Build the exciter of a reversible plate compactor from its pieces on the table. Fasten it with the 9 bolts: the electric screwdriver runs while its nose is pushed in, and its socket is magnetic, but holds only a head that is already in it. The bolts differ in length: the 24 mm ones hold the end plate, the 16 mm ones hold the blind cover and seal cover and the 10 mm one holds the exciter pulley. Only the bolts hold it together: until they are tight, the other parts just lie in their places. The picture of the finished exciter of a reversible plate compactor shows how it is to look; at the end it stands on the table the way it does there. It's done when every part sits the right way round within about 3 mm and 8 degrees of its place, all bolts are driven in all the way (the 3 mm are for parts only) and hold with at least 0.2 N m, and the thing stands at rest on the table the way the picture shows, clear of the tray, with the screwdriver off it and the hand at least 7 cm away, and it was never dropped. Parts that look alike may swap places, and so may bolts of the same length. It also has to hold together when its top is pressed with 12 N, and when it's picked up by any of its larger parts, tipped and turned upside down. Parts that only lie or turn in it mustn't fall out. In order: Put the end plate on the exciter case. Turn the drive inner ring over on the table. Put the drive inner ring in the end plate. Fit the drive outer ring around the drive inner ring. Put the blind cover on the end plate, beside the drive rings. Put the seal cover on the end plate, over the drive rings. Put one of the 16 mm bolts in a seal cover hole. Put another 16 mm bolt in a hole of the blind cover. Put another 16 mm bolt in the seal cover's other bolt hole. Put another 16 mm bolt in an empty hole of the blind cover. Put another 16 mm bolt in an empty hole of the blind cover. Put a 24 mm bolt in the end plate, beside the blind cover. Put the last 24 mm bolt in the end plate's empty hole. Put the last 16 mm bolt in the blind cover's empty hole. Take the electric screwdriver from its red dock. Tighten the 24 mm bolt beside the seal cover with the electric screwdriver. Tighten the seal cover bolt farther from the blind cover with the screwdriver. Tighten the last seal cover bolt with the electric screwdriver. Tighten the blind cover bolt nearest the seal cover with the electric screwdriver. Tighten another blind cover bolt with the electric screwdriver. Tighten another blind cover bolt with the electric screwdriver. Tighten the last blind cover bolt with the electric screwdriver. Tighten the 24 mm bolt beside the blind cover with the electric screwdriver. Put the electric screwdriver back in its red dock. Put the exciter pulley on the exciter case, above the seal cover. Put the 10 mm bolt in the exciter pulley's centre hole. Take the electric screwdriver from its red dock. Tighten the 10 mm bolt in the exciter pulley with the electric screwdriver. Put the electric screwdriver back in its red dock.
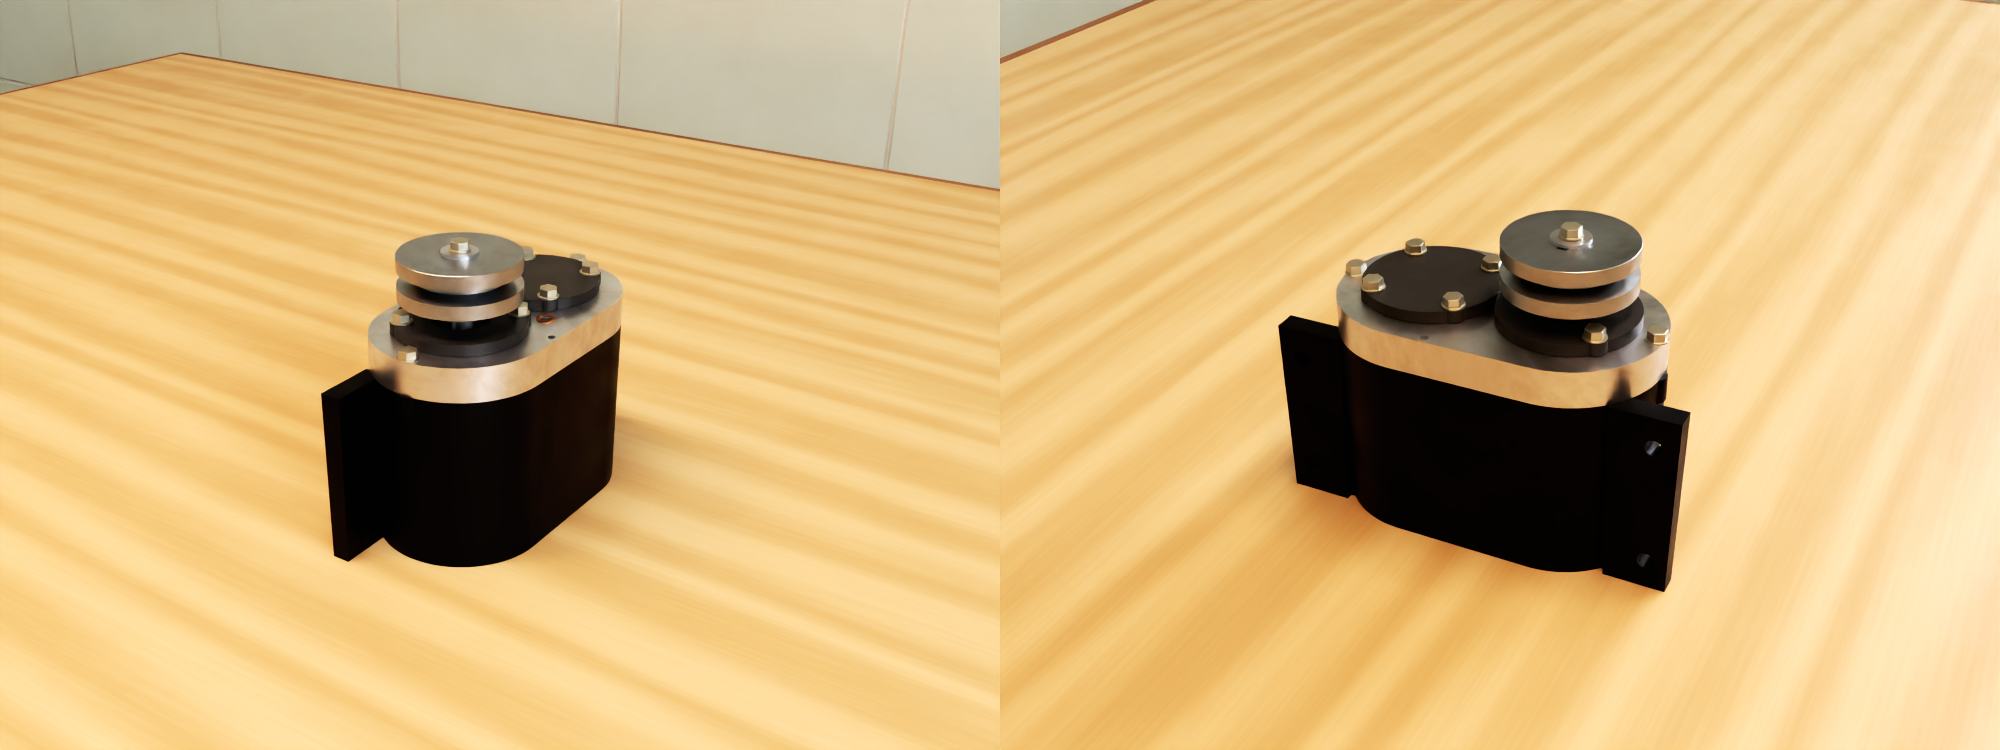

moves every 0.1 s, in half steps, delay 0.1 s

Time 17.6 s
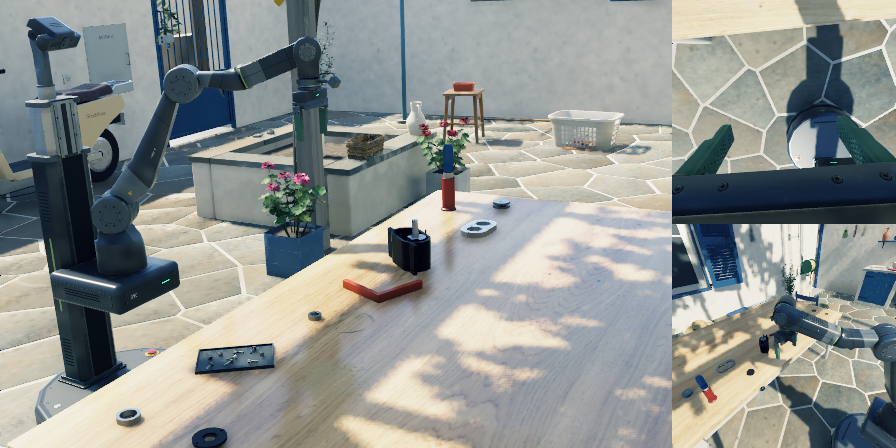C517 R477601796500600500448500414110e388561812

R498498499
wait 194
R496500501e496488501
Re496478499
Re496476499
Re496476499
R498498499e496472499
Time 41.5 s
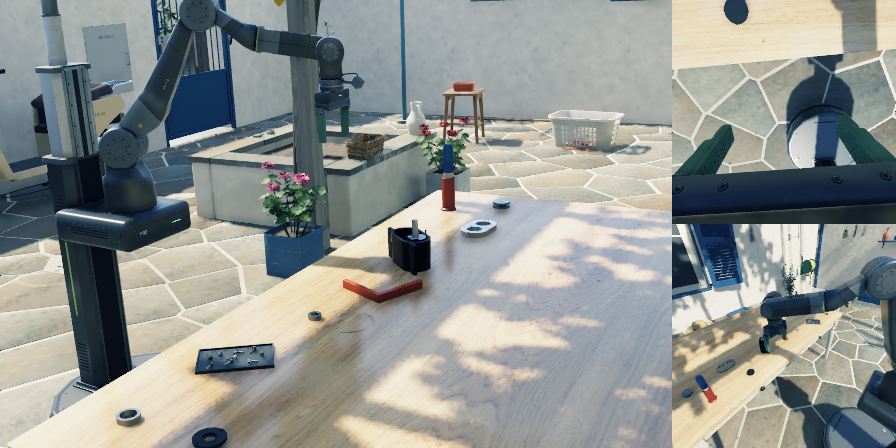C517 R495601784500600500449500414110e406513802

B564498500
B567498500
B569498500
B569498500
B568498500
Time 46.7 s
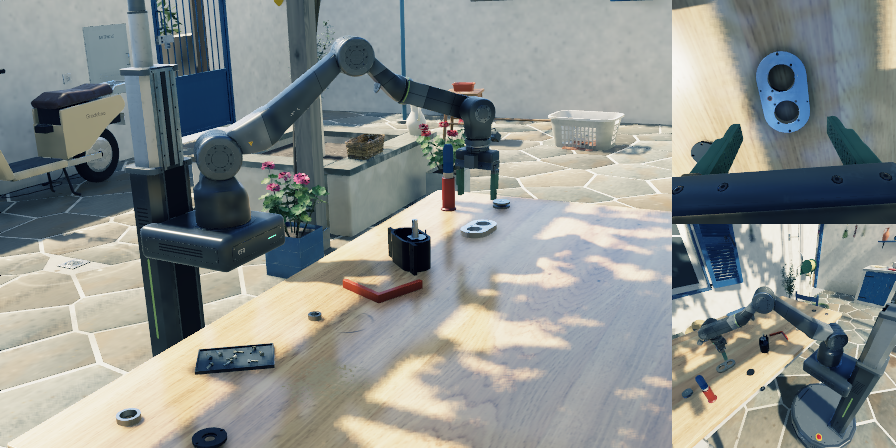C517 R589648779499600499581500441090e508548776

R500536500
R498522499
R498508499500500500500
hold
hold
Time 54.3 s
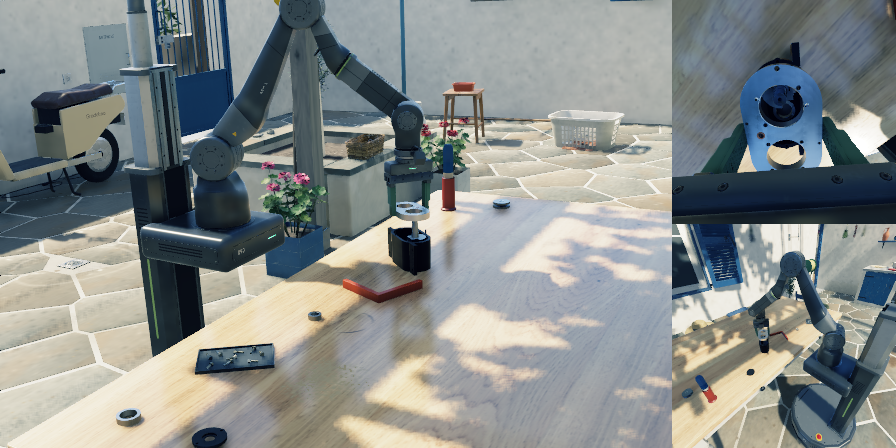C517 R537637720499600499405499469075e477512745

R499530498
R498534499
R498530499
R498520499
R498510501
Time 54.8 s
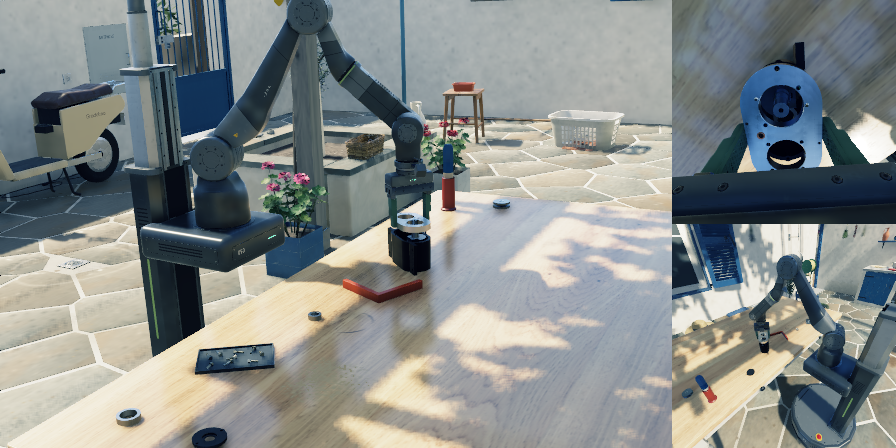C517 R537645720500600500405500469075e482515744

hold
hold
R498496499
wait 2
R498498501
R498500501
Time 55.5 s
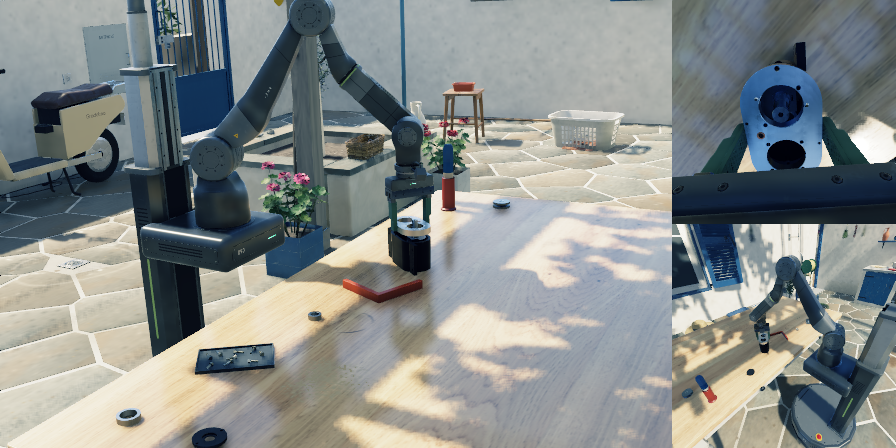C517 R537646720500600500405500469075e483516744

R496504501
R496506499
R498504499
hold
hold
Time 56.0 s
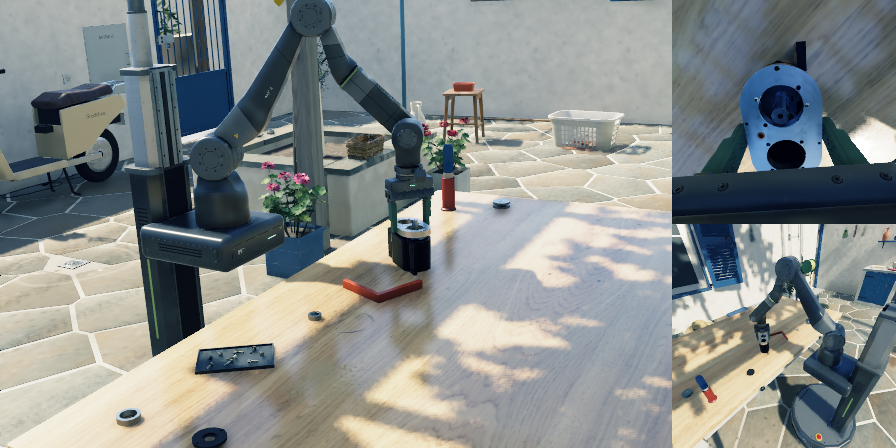C517 R537648720500600500405500469075e484517743

hold
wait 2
R498500499
R498504499
R498508499
R498510499
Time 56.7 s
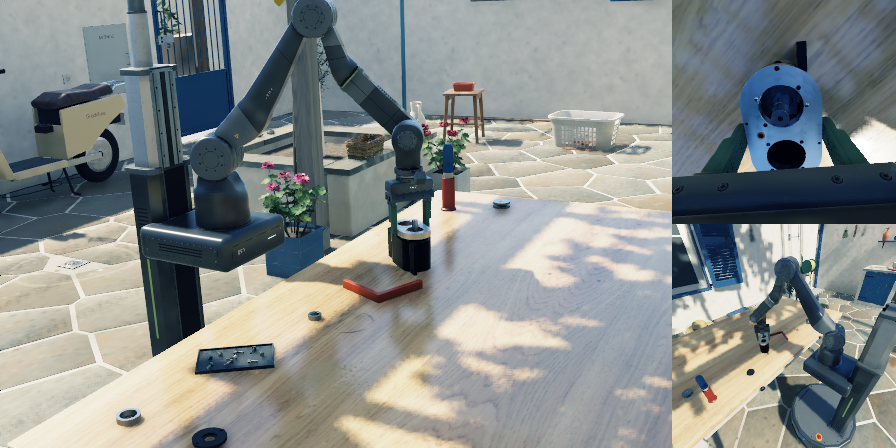C517 R537649720500600500405500469075e484517743

R496508499
R496504499
R496502499500500500514
R496502499500500500508
hold
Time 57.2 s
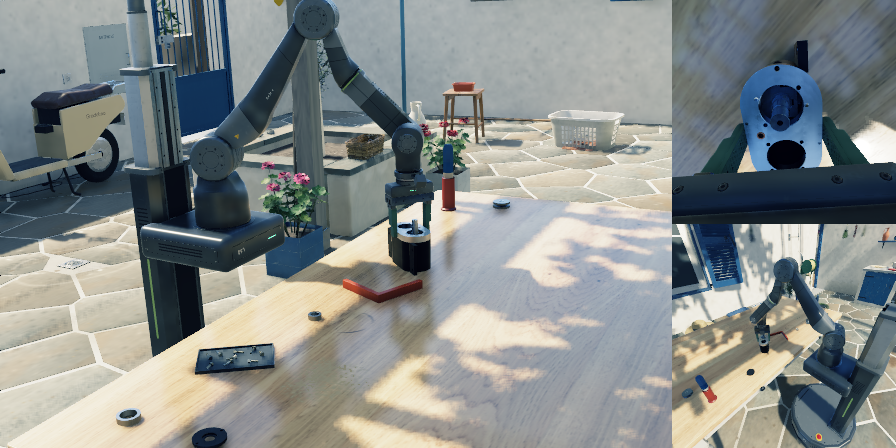C517 R537650720500600500405500469075e485518743

hold
hold
hold
hold
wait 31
R498490501
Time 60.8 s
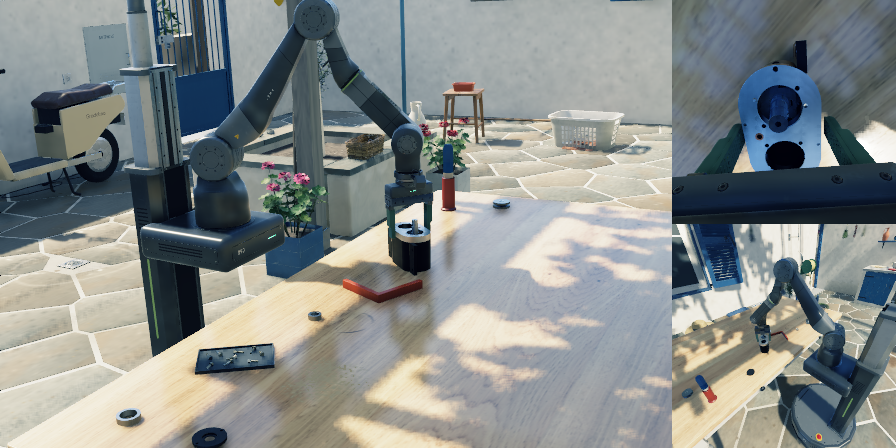C517 R537651720500600500405500469083e485518743

R498476499
R497460497500502500500
R494448493500504500500
R485446483500508500460
R474450468500516500500
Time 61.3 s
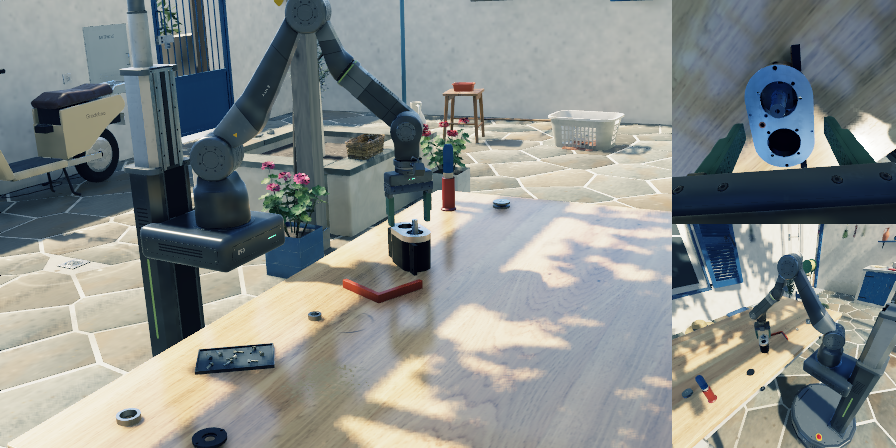C517 R536642719500600500404501471083e480514743

R461460449500526500500
R448472431500534500500
R441482423500538500500
R437484422500540500500
R437486422498540501500
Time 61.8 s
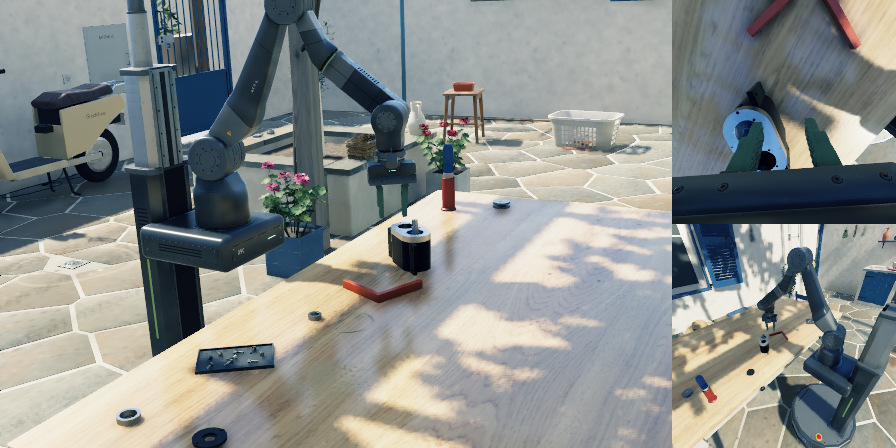C517 R524634702501600501400501499043e470508737

R437490422499540502500
R439496421501540502500
R441502423500540500500
R439508423498540501500
R441514423498540501500
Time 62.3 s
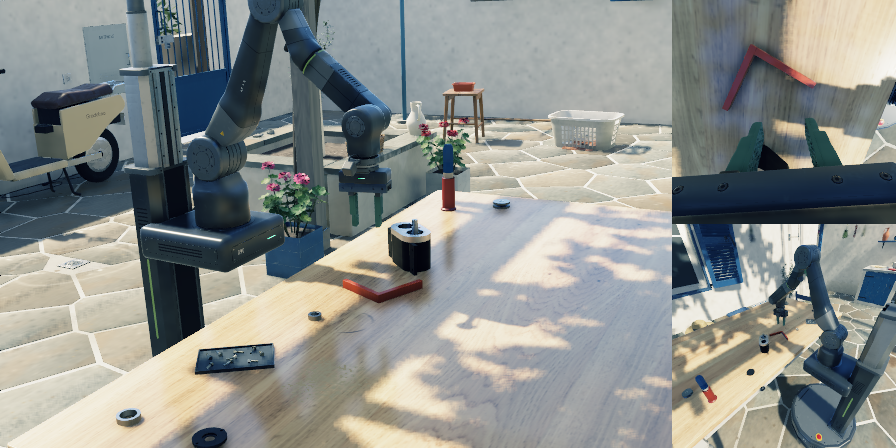C517 R508633681500600501407500536043e463507727

R442522425498538501500
R442534427498538501500
R445540428500538500500
R445542430500536500500
R444542431499536502500
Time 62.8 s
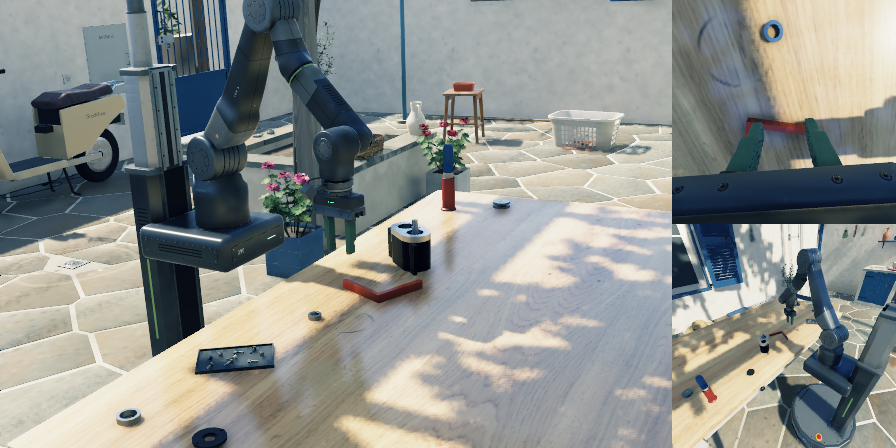C517 R492641660500600501426500567043e461511713

R445542430499536502500
R449540435498532501500
R456540446498528501500
R469542461498520501500
R485546481500510500500
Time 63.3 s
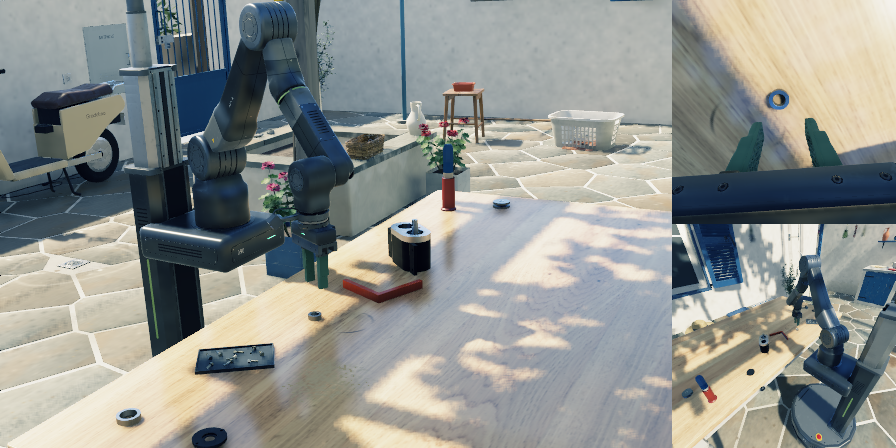C517 R479653643499600500449499586043e460519697

R495544495
R498534501
R499520502
hold
hold
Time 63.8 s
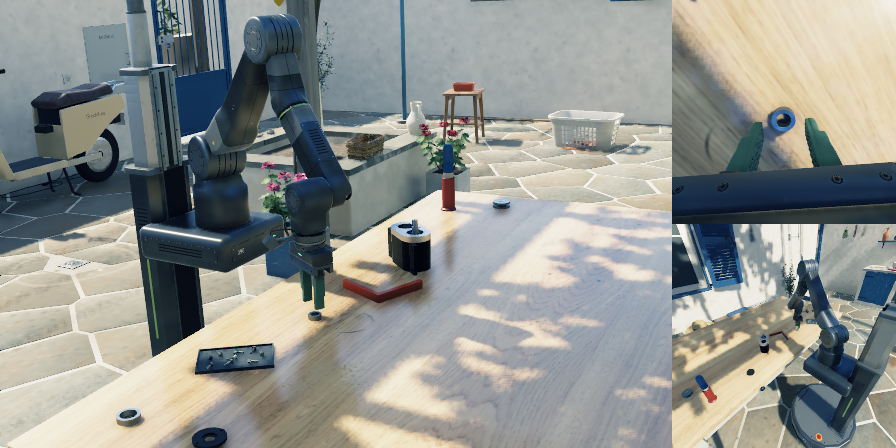C517 R478662641500600501451499587043e462526690

hold
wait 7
R501500502501500496500
R501500502505500488500
R501502502511500480500
R501502504515500473500
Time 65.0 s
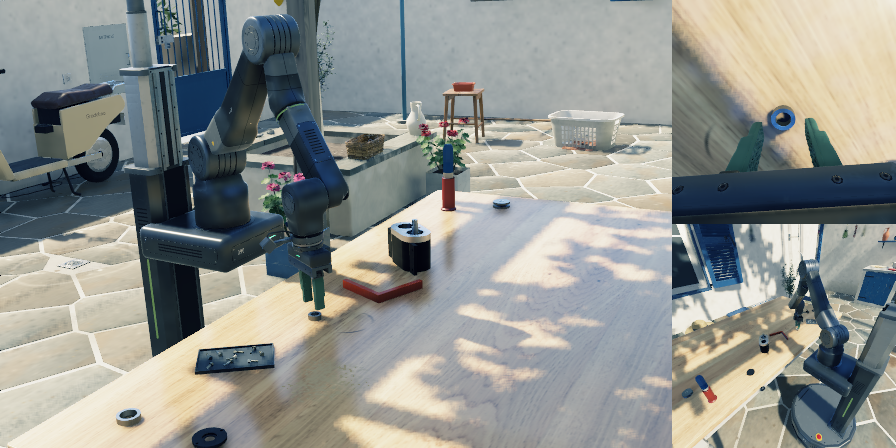C517 R478662642505600503451500587043e461526689

R501502504521500463500
R503502503525500456500
R505502503528500451500
R505502503527500449500
R504502501526500451500
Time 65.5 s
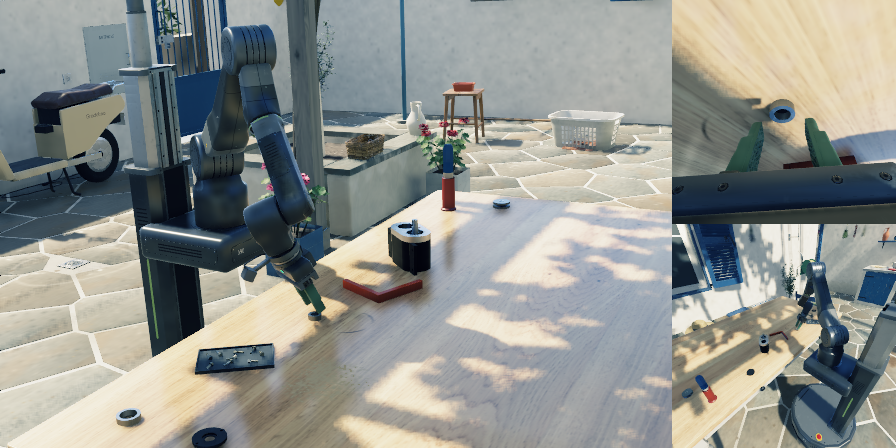C517 R479663642541588524451500587043e450530678

R502502501525500456500
R501502504523500463500
R499504504517500470500
R499510504509500481500
R499518502
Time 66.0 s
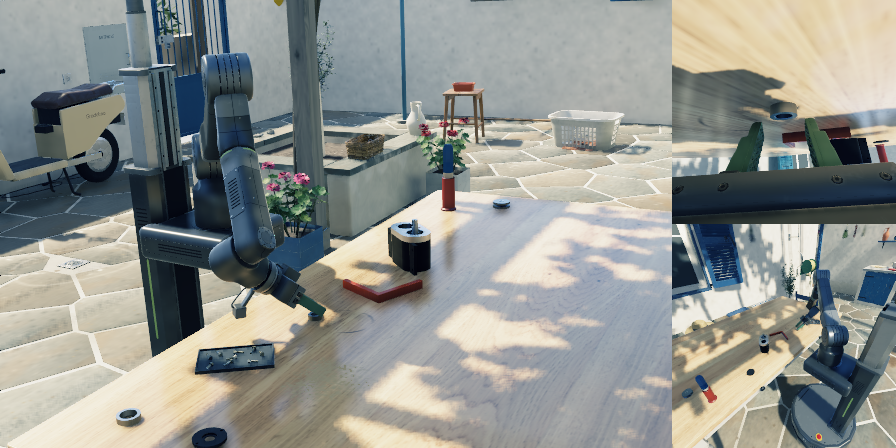C517 R480665642567563538451500587043e439543665

R499516504501500498500
hold
hold
R500498500
hold
hold
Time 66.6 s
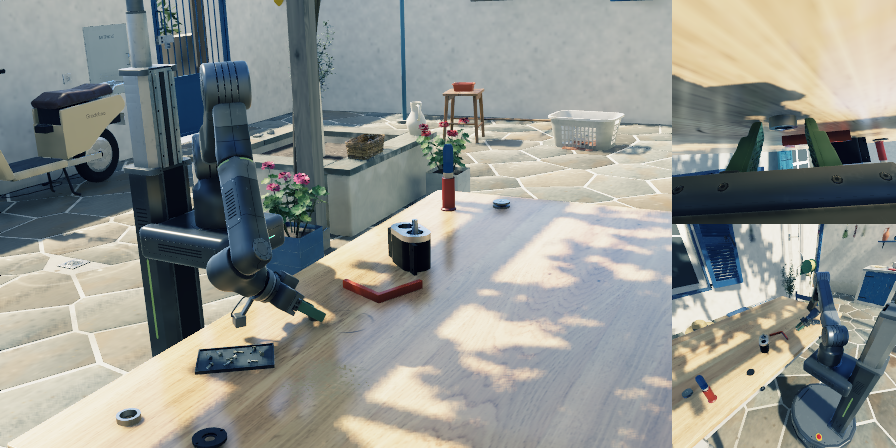C517 R480667642569561539451500587043e439547662

R499498502500500500494
hold
hold
R501498502500500500494
hold
R501498502500500500494
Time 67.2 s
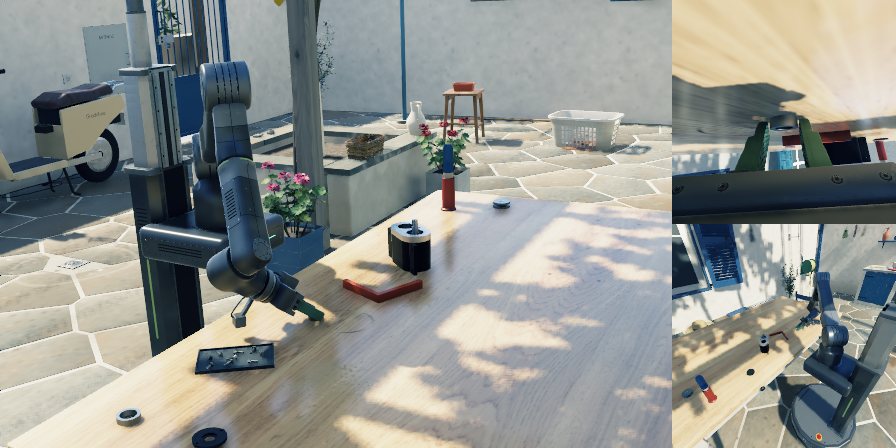C517 R480667642569561539451500587031e439547662

hold
R499498502500500500494
hold
R499498502498500501494
hold
R501498502500500500500
hold
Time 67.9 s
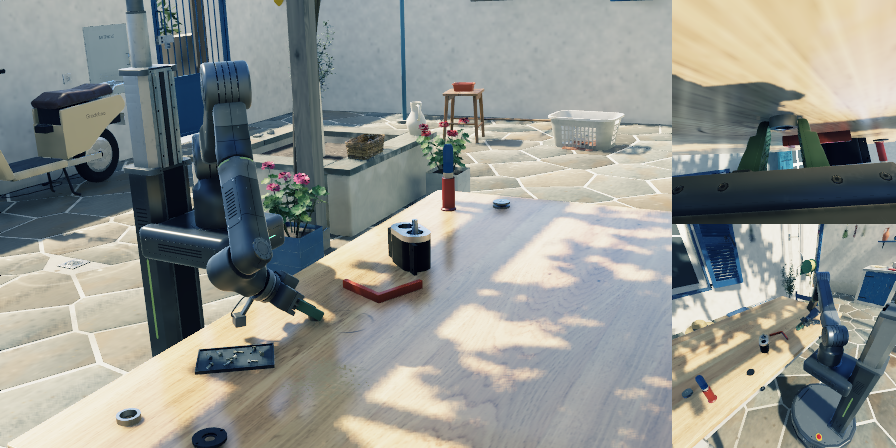C517 R480667642569562539451500587028e439547662

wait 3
R499496502497500505500
R500490500493500512500
R502486499487502522500
R501490504484506533500
R501496504481510545500
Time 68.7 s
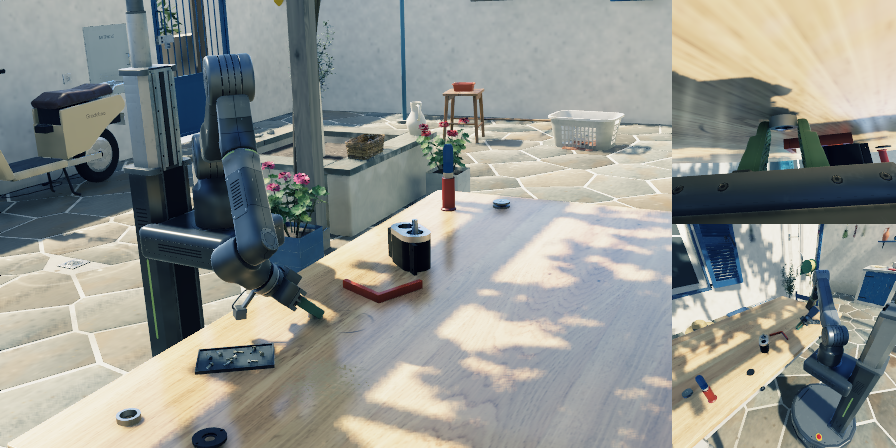C517 R480666642563569535452499588028e441542666

R501498504478512554500
R501498502475514559500
R498496501473514559500
R498496501474514557500
R500498500478514556500
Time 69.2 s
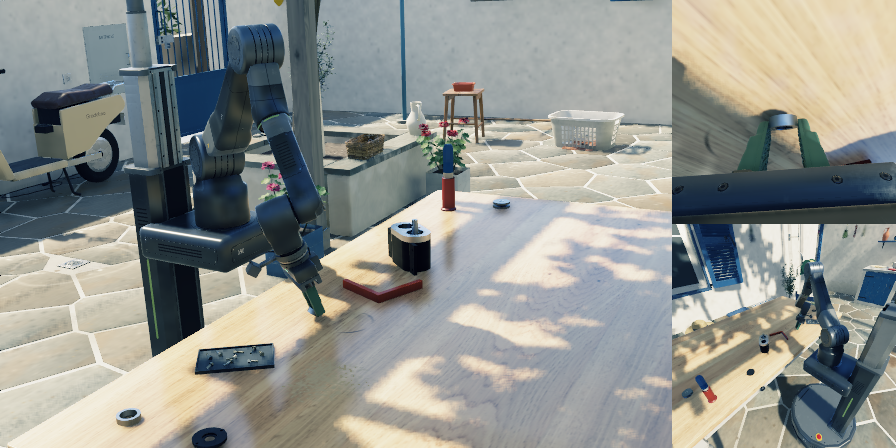C517 R480666642525596514463497593028e456529682

R500502500480512557500
R498504501483512561500
R498502499482514563500
R498502499482512561500
R498502499482510555500
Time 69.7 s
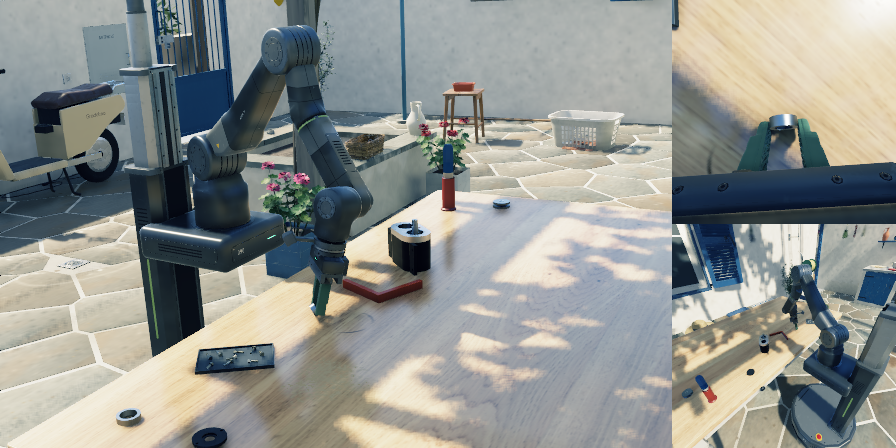C517 R480666642472596497476496597028e474534691

R496500501486508545500
R494502502490506532500
R497508503495504518500
R499510502498502507515
R499506502501500502508
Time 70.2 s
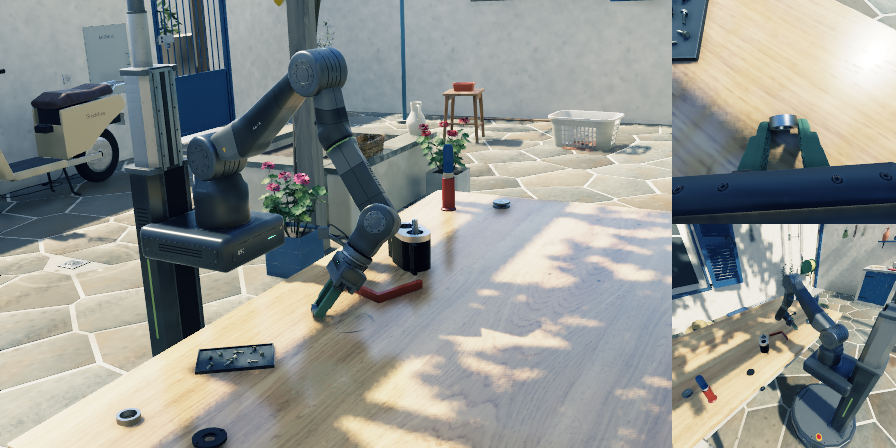C517 R479667641440579490484500599028e486545691

R499502502500500500500
hold
hold
R498498501
R498498501501500496500
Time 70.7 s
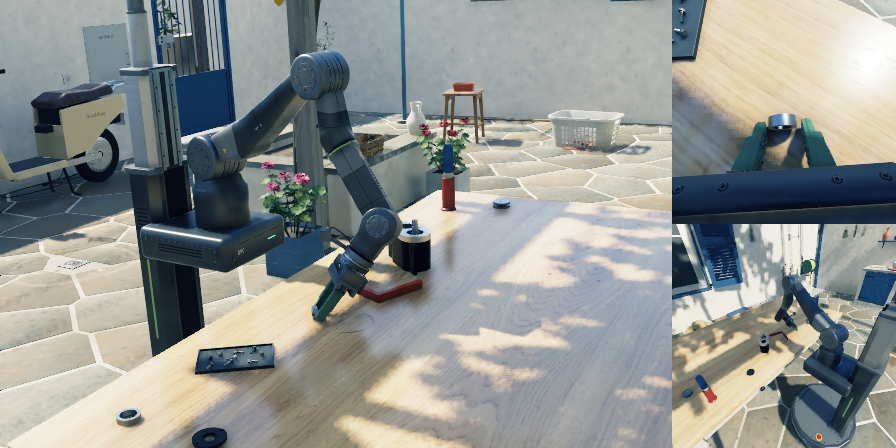C517 R479668642439579490484500599036e487547691

R498498501503500487500
R496498501504500476500
R496498501505500465500
R496498501507500457500
R497498503508500448500
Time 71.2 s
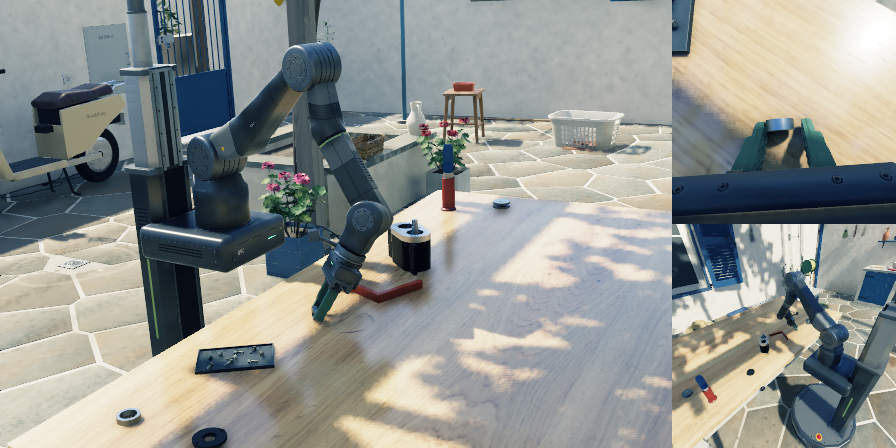C517 R479668641453588492484500599036e481541691

R496500501509500443500
R496500501511500441500
R496500501510500439500
R496498501510500439500
R498496501510500439500
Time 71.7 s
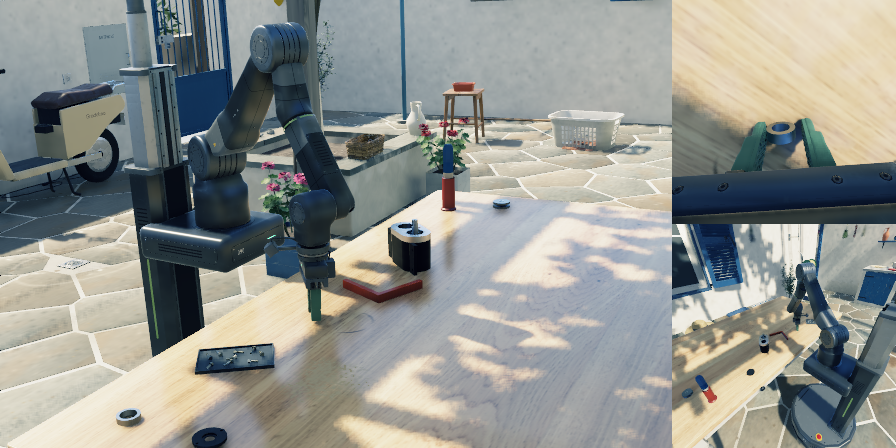C517 R478669642503600501484500599036e464530687

R500498500511500441500
R501498502510500447500
R501496502508500454500
R501496502506500463500
R499498502505498474500
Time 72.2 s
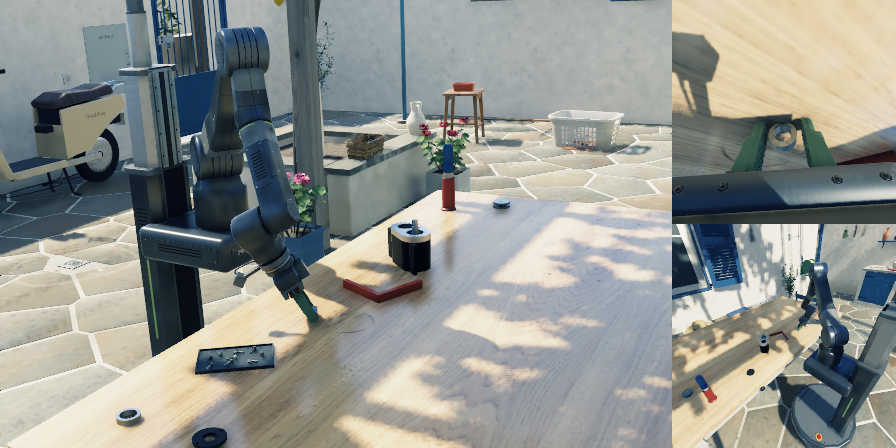C517 R477668641550586508484500599036e445531675

R501498502502498485500
hold
R499498504501500498500
hold
hold
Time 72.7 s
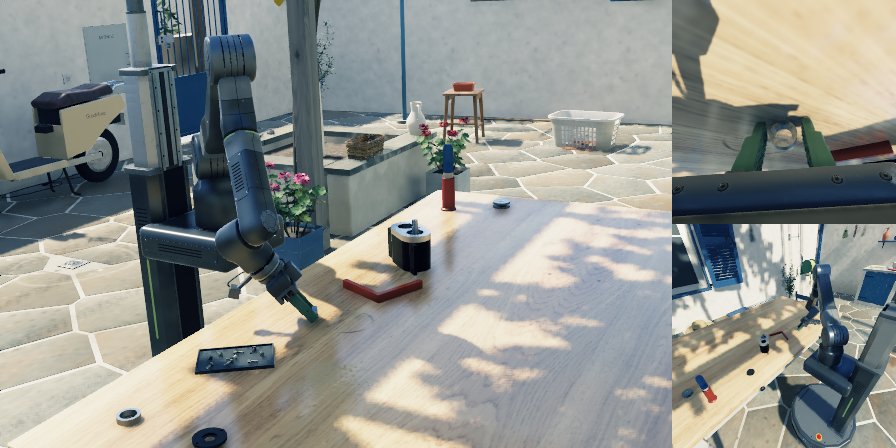C517 R477668641561579510484500599036e440534671

R501498502500500500494
hold
hold
hold
R499498502500500500494
hold
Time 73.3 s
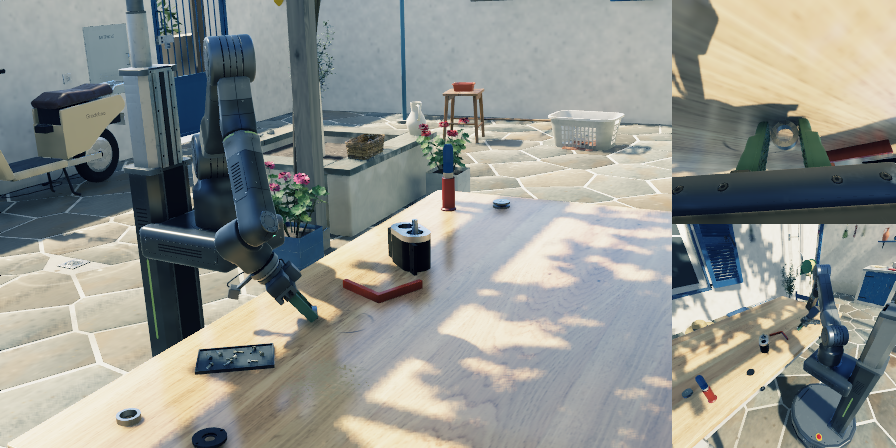C517 R477668641561579510484500599030e441534671

hold
hold
R501498502500500500494
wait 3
R499496502497500505500
R499490502496500516500
R499488502495500528500
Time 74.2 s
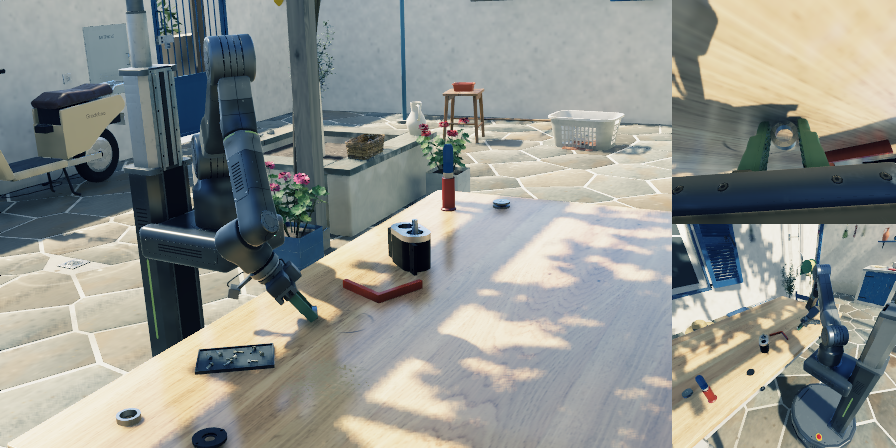C517 R477668641560580510484500599028e441534672

R499492502494500539500
R497496503493500550500
R496496501490500555500
R498496501489500557500
R498496501488500561500
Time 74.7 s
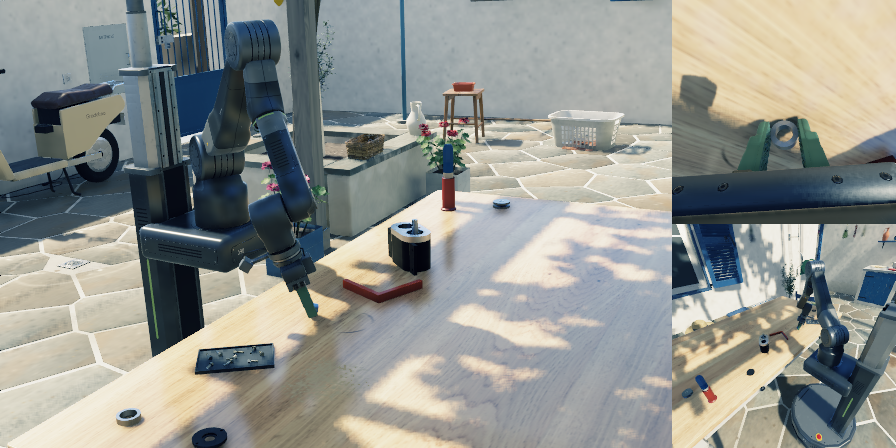C517 R477666641522598504484499599028e457528685

R499496502488500563500
R499498502486500564500
R499498502487500566500
R499498502488500568500
R501500502489500565500
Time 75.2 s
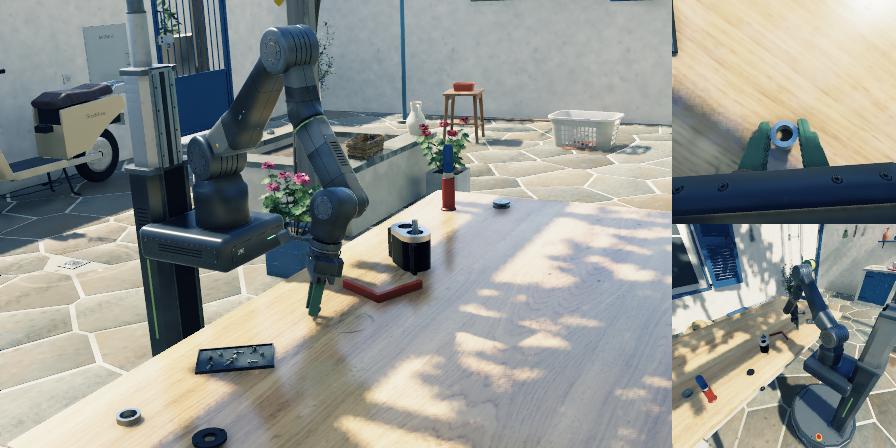C517 R476666641470595496484499599028e473533690

R501500502488498561500
R501500502490498553500
R498500501493500543500
R498504501496500530500
R498510501498500515500
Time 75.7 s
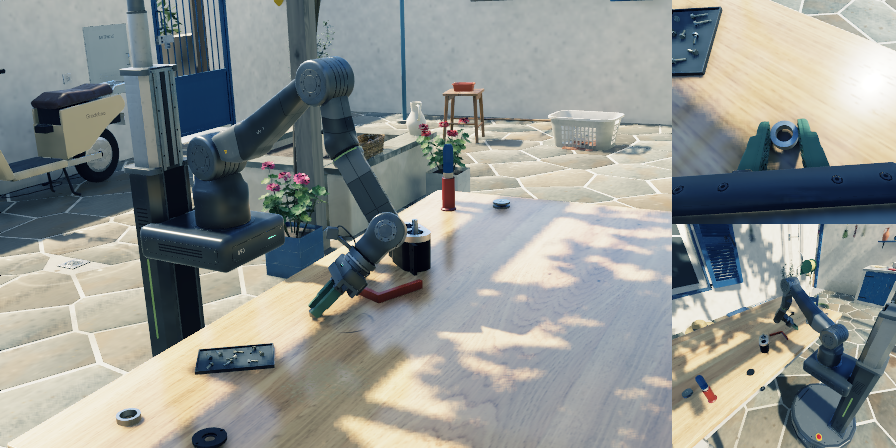C517 R477666641426567488484500599028e490552691

R499510502499500504515
hold
hold
hold
hold
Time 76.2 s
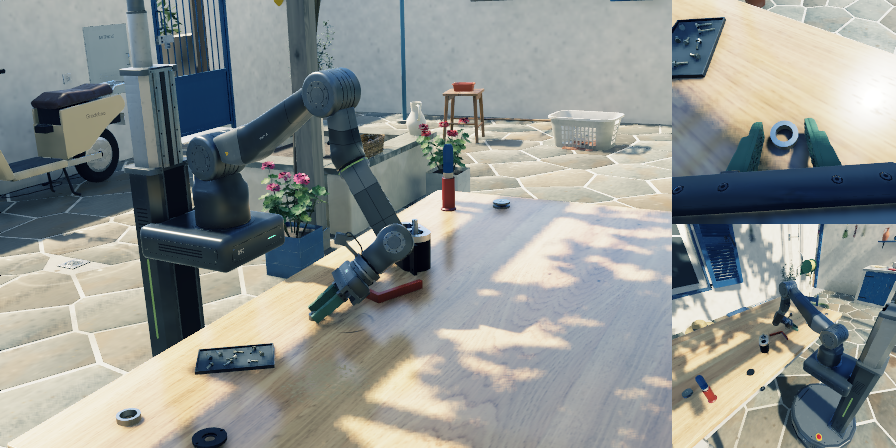C517 R477668641422561487484500599043e492556690

hold
R498496501500500494500
R498494501502500485500
R498492501503500474500
R499492502505500465500
R501490502508500454500
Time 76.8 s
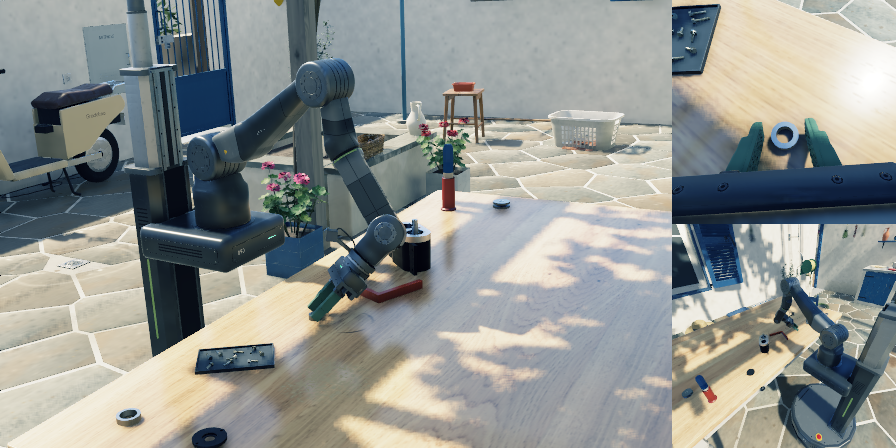C517 R477667641431572489484500599043e489551691

R501492502510500445500
R502494501511500441500
R503494503510500439500
R504496501508500446500
R504496501506500455500
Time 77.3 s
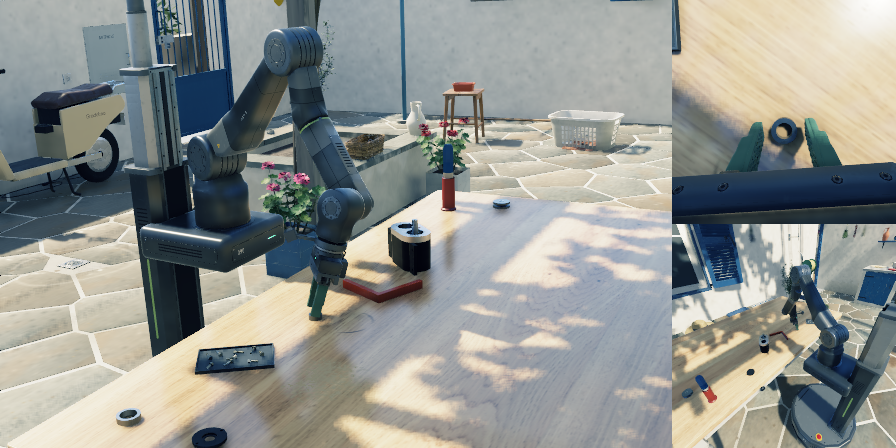C517 R477665641476597496484500599043e473533691

R504498501505500465500
R502496501504500476500
R501498504505500486500
hold
hold
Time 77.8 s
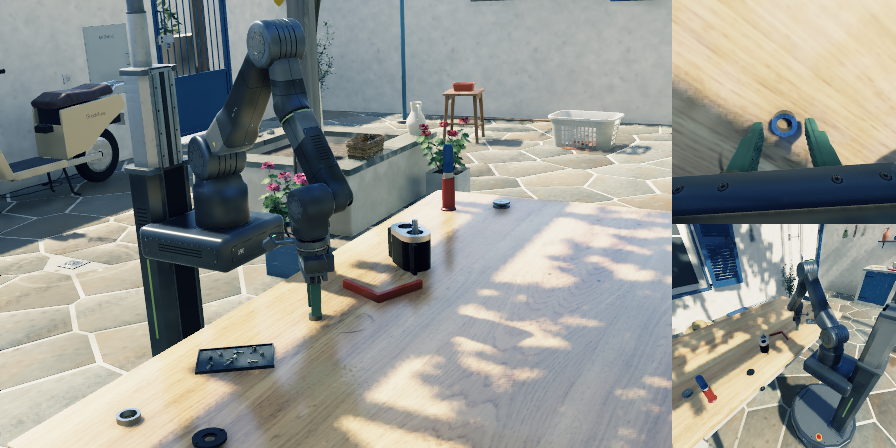C517 R478665641500600500484500599043e464528689

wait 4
R499502502
R501508502
R501512502
R501512502499500498500
R499506502
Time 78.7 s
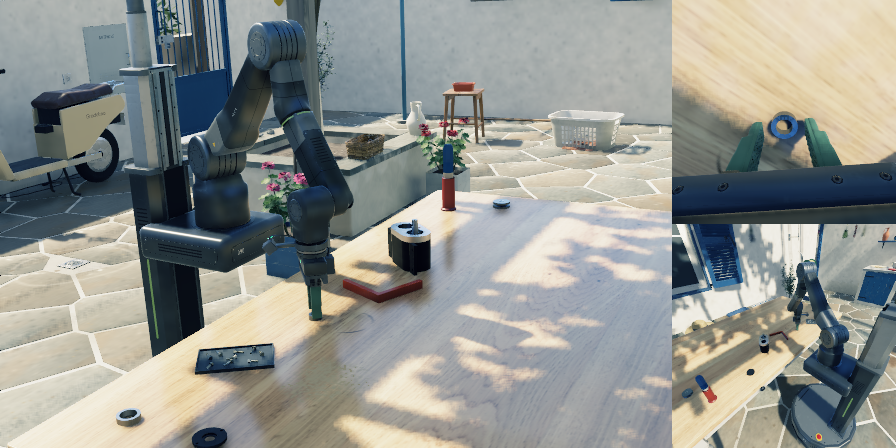C517 R478667641500600500484500599043e465530687

hold
hold
hold
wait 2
R501498502498500501460
R499498502498500501460
